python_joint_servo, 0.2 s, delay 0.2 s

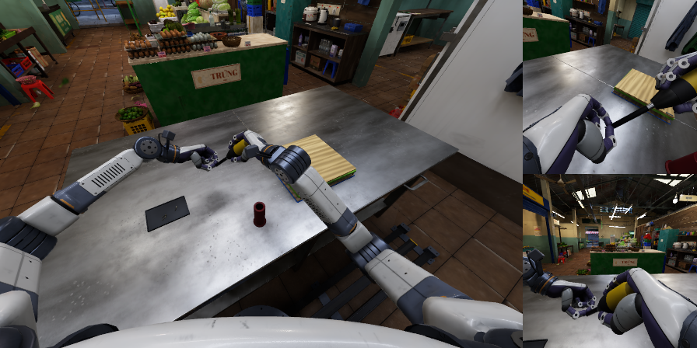R joints 35 12 -41 114 19 -57 57, 557 88 230, 23 71 -67, 91 9 41, 27, tips 16 23 124, 24 65 125, 6 66 125, -10 43 56, -22 42 51. L joints 50 53 -54 90 104 -48 16, 584 168 135, -24 -70 -67, -96 28 5, 0, tips 17 -41 106, 19 -54 108, 7 -45 62, -10 -43 56, -22 -42 51. Torso joints 649. Base. Head 0 48. Camera 129 0 599, 67 0 -74, 0 -100 0
right.servo_j([0.603, 0.217, -0.709, 1.989, 0.339, -0.992, 0.990])
right.gripper.move(0.027)
right.move_thumb(0.016, 0.023, 0.124)
right.move_index(0.024, 0.065, 0.125)
right.move_middle(0.006, 0.066, 0.125)
right.move_ring(-0.010, 0.043, 0.056)
right.move_little(-0.022, 0.042, 0.051)
left.servo_j([0.866, 0.917, -0.939, 1.569, 1.822, -0.831, 0.286])
left.gripper.move(0.000)
left.move_thumb(0.017, -0.041, 0.106)
left.move_index(0.019, -0.054, 0.108)
left.move_middle(0.007, -0.045, 0.062)
left.move_ring(-0.010, -0.043, 0.056)
left.move_little(-0.022, -0.042, 0.051)
torso.move(0.649)
base.move(0.000, 0.000, 0.000)
head.move(0.001, 0.837)

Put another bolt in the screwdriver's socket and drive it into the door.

right.servo_j([0.598, 0.212, -0.713, 1.984, 0.332, -0.985, 0.992])
right.gripper.move(0.012)
right.move_thumb(0.019, 0.053, 0.113)
right.move_index(0.022, 0.053, 0.122)
right.move_middle(0.006, 0.054, 0.121)
right.move_ring(-0.010, 0.044, 0.056)
right.move_little(-0.021, 0.041, 0.052)
left.servo_j([0.869, 0.917, -0.941, 1.579, 1.818, -0.829, 0.296])
left.move_thumb(0.023, -0.051, 0.101)
left.move_index(0.021, -0.043, 0.101)
left.move_middle(0.007, -0.045, 0.063)
